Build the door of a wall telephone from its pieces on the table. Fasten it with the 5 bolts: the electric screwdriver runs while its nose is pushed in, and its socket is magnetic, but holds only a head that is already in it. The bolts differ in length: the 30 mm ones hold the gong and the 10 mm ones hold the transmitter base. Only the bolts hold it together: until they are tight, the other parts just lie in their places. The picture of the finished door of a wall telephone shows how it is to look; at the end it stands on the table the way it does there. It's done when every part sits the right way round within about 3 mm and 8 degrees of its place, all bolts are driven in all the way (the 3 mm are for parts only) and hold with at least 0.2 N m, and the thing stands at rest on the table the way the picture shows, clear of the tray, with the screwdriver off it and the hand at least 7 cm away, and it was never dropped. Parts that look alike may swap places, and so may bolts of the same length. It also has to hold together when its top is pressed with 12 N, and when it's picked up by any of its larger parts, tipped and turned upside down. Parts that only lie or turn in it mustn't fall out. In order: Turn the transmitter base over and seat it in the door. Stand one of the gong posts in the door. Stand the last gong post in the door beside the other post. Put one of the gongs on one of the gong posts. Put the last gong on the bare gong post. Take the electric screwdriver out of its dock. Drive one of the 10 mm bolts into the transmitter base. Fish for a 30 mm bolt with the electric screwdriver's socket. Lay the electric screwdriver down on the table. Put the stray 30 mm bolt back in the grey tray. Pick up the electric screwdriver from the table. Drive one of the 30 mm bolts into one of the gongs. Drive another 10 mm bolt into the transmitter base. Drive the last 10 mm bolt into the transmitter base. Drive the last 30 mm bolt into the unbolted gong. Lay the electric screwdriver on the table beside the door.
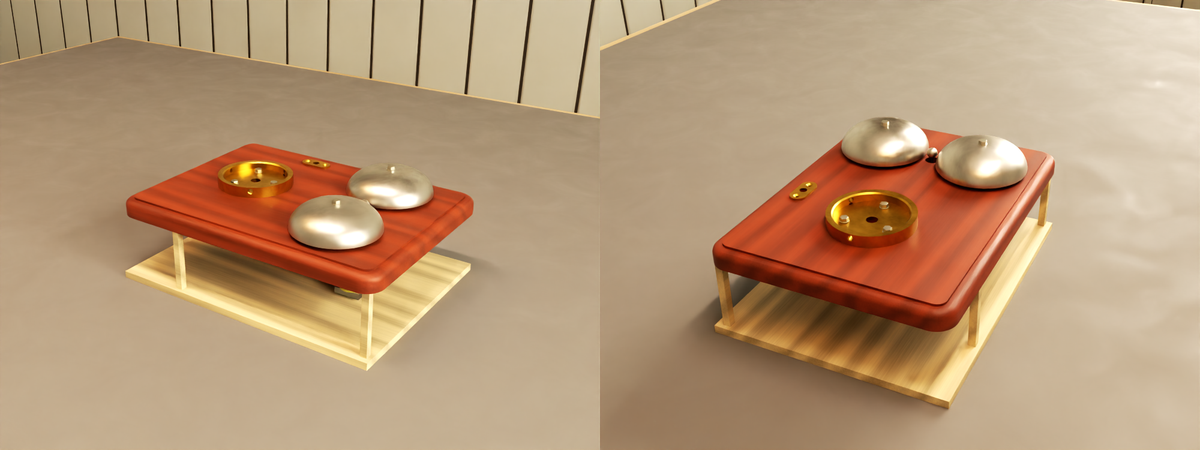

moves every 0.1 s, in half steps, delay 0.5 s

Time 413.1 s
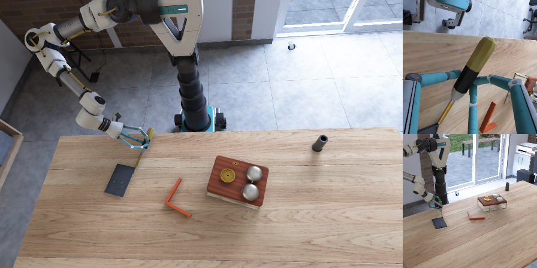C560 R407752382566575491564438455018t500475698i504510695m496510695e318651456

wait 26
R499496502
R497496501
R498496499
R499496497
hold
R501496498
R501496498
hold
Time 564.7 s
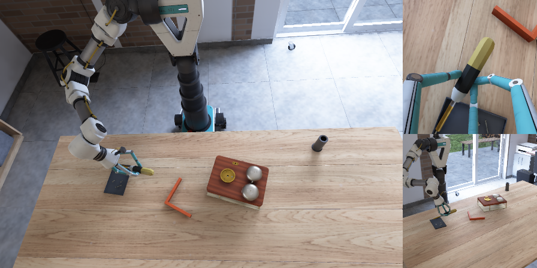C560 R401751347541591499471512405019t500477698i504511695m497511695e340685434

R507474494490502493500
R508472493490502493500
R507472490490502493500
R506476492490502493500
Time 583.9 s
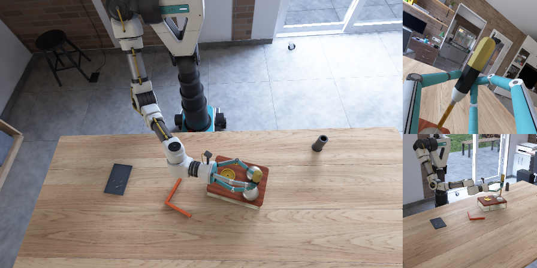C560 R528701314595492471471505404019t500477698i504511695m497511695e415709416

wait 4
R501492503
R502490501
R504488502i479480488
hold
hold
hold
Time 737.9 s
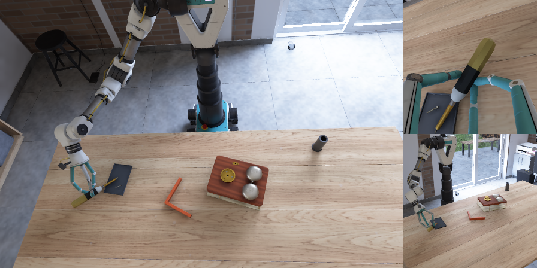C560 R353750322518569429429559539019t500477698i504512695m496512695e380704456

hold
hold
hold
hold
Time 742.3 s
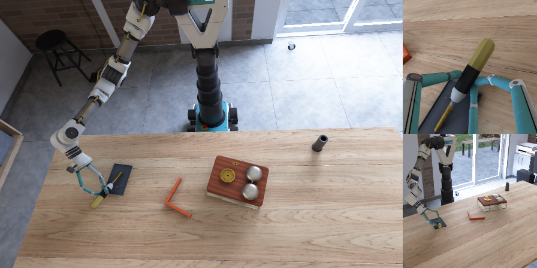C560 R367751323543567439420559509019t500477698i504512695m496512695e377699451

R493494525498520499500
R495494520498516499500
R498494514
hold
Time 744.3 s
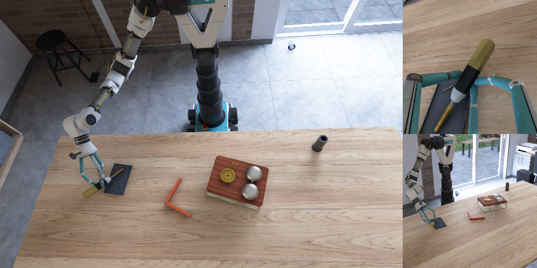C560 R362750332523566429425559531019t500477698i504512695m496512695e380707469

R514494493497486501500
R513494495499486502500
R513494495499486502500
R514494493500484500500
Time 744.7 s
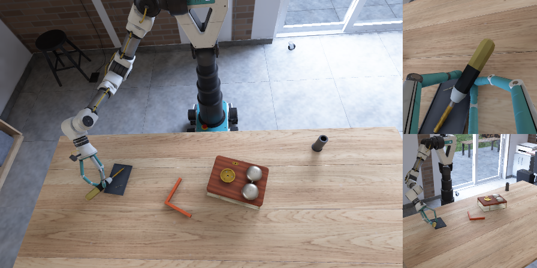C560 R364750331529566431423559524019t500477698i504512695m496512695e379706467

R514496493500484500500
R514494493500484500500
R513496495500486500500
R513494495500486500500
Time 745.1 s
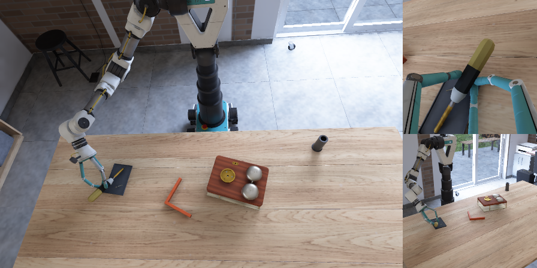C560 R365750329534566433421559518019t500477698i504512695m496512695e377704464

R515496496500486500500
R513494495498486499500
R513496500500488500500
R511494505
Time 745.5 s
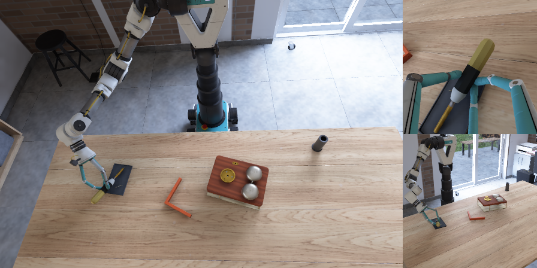C560 R368750328540566437420559510019t500477698i504512695m496512695e376702460

R510496511
R509496513499498502500
hold
R504496506
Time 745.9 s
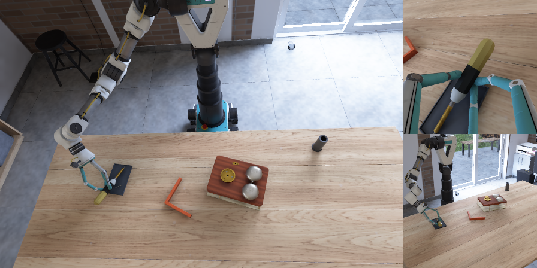C560 R370751327545566440419559504019t500477698i504512695m496512695e375700456

hold
R504496506
hold
R501496503
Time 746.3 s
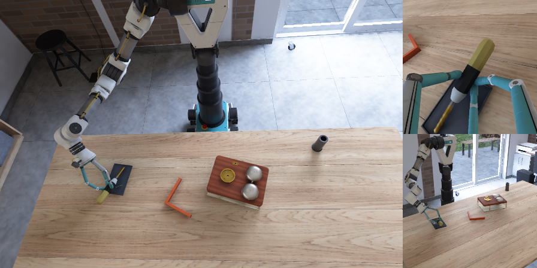C560 R372751328546566441419559502019t500477698i504512695m496512695e375700456

hold
hold
hold
R503494503
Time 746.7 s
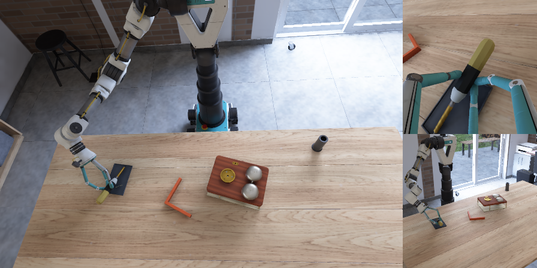C560 R372751328546566441419558502019t500477698i504512695m497512695e375700456

hold
hold
hold
hold
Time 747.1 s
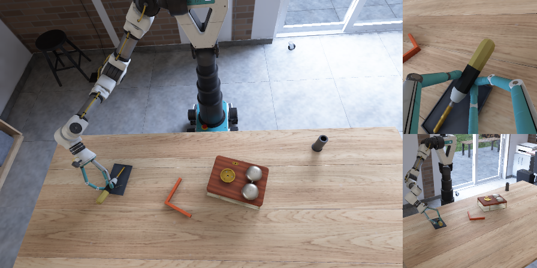C560 R372751328546566441419558502019t500477698i504512695m496512695e375700456

hold
R503496503498498499500
R507494503494492499500
R513494501492488498500
R519494498494482499500
R520496496496478500500
R522496495497474501500
R522496495499476502500
R521496497500478500500
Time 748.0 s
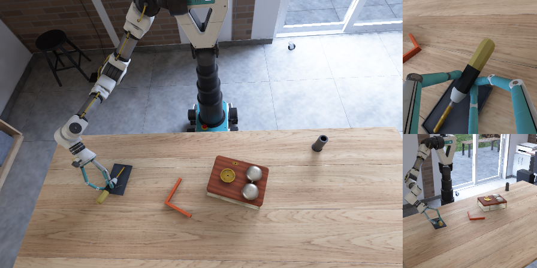C560 R372751328547566441419559501019t500477698i504512695m496512695e375700456

R513496501500488500500
R498494504498502499500
R488494508500514500500
R481494513499522502500
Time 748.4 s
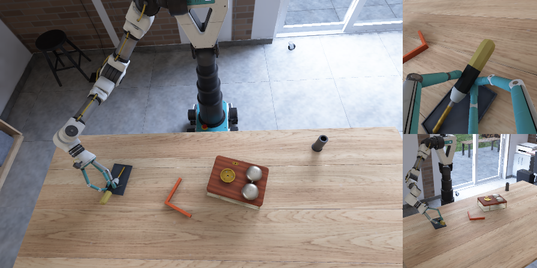C560 R375750328554564445420559490019t500477698i504512695m496512695e375698451

R479492512499524502500
R481494513498526499500
R479494512498526499500
R480496515498526499500
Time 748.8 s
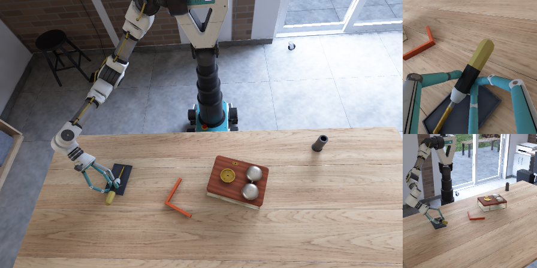C560 R377751327558564450421559484019t500477698i504512695m497512695e375696447

R480494515500524500500
R482496516500524500500
R482494516500524500500
R483496518497526501500
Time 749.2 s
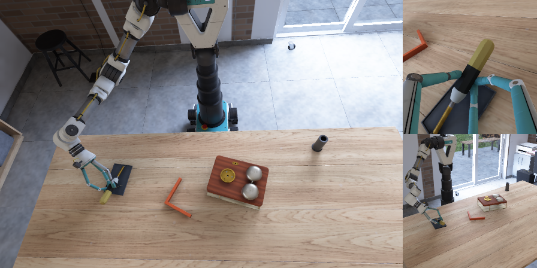C560 R373750328551564443419559494019t500477698i504512695m497512695e375699454

R483494518497524501500
R485496518499522502500
R490494513500518500500
R492496512500514500500
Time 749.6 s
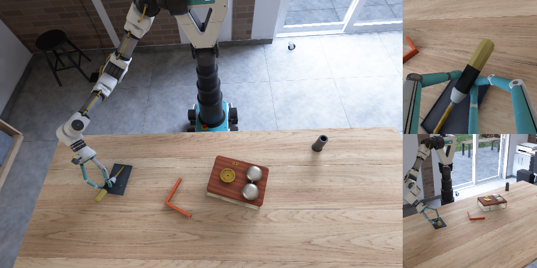C560 R369750330543564436419559505019t500477698i504512695m496512695e376702461

R494496508500510500500
hold
hold
hold
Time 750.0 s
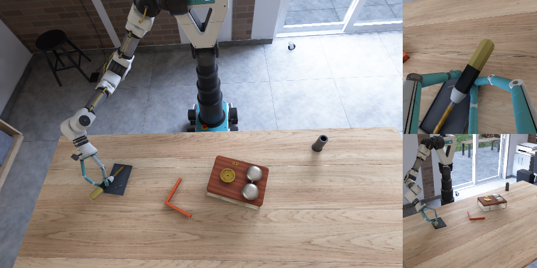C560 R365750332533564431421559516019t500477698i504512695m496512695e378705468

hold
R503494503
hold
hold
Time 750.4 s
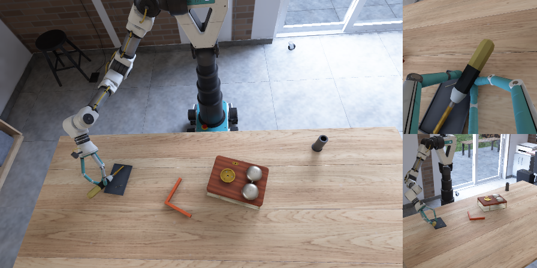C560 R364750333529564429422559521019t500477698i504512695m496512695e379706470

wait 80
R501494503498502499500
R499492502497504501500
R497490503496506500500
R490488507497514503500
R485488513498522504500
R481490522500532504500
R479490528500538504500
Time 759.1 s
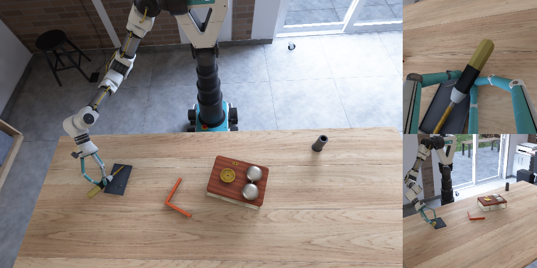C560 R364750333529564429422559522019t500477698i504512695m497512695e379706470

R478492534503544503500
R480490535503546503500
R481492537505548504500
R483492536504546506500e572536506
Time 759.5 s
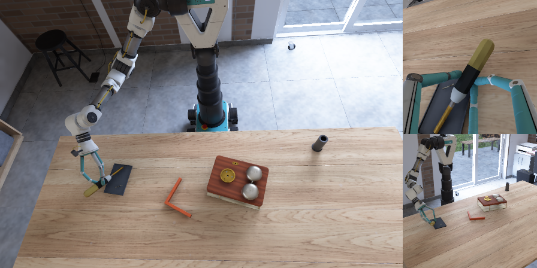C560 R361749334522564426423558527019t500477698i504512695m496512695e381708473

R487492534509544509500
R490490531513542510500
R496490523521540512500
R501488518526536514500
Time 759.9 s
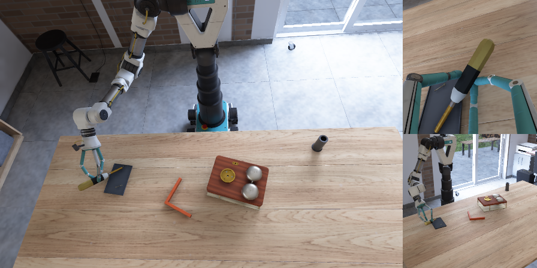C560 R356749338502565424431556546019t500477698i504512695m496512695e389714477

R501488512533534515500e526502433
R502488510535532516500
R501490507537532515500
R502490505537530515500
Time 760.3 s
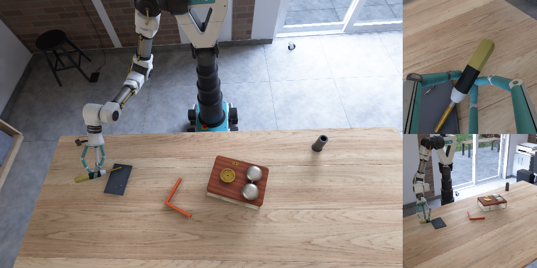C560 R352748344481569430442550564019t500477698i504512695m496512695e401719477

R503490503538528513500
R504490500538524513500
R506490496540520514500e495468410
R505490494540518514500
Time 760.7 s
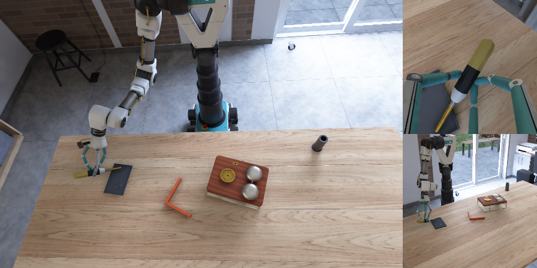C560 R351748347464577448453533582019t500477698i504512695m496512695e407721468

R503490493540516514500e513462405
R504492491541516512500e531460400
R507494490541516512500e542456398
R509494491541514512500e538452403
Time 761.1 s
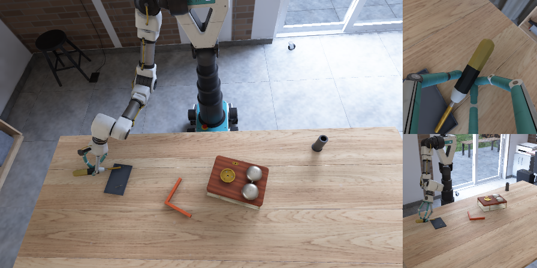C560 R350748349453582469464514592019t500477698i504512695m496512695e409718454

R508494493536512512500
R507494494531510510500
R504496495524510509500
R503494497517508506500
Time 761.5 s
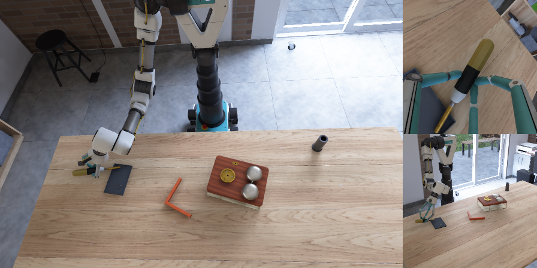C560 R350748349444583496474487596019t500477698i504512695m496512695e411713439

hold
hold
R503494503502500501500m520479488
hold
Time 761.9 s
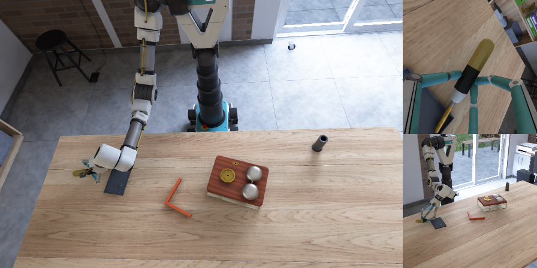C560 R350747349440578517482467593019t500477698i504512695m496512695e416705425

hold
hold
hold
hold
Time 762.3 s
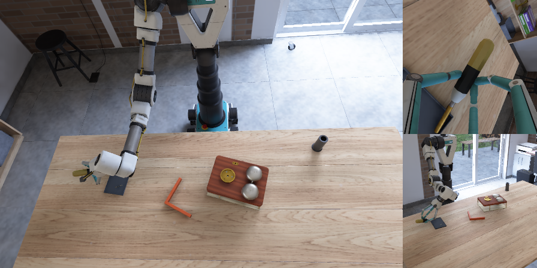C560 R350747349439576523486461591019t500477698i504512695m496512695e417702420

R501496503
hold
hold
hold
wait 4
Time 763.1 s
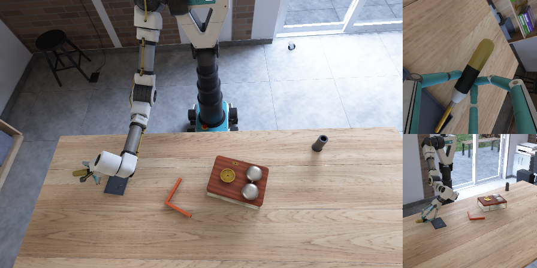C560 R350747349439576523485460591019t500477698i504512695m496512695e417701420

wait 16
R505496502498500499500
R508498502
R510500502499502497500
R512500503500502496500
R514500504
R516498503e515496491
R518496504
R518496504500502500500e525498489
R518496504
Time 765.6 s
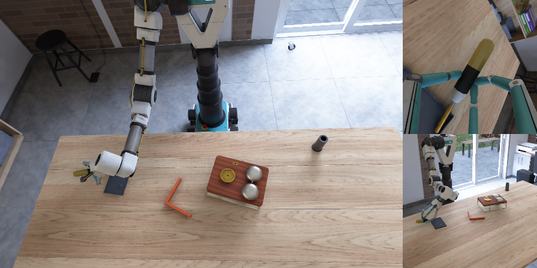C560 R351748349440576523485461591019t500477698i504512695m496512695e417702420

R518496504e524496487
R519494502500504500500
R519494502e522492486
R516494503500504500500
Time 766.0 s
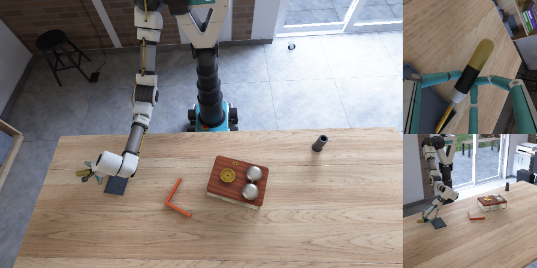C560 R353748349441577524485461591019t500477698i504512695m496512695e419702420

R516496503500504500500m521479487
R514496504500506500500
R513496506501506498500e513488486
R510498507501506498500
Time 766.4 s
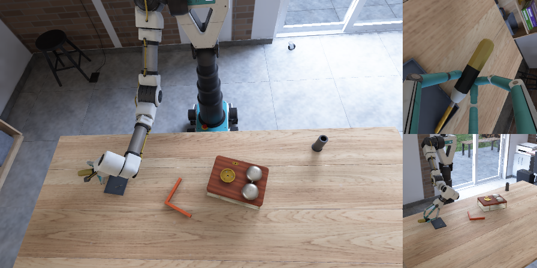C560 R356748349442577525487461591019t500477698i504512695m496512695e423702419

R508498506501504498500e516488485
hold
R504494502500502500500
R504494502
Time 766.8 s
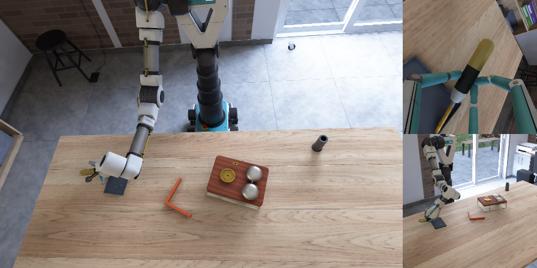C560 R358749349442577526489461591019t500477698i504512695m496512695e425701417

hold
hold
hold
hold
